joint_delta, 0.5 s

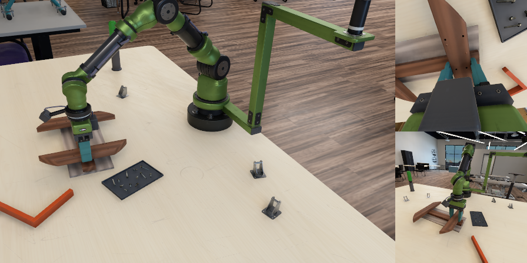R joints -17 40 -11 90 -7 59 172, 470 72 45, 1 -1 -100, 9 100 -1, 45. Camera 602 977 674, -42 -74 -54, -88 47 3

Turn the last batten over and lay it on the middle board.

R473507460504542498470490
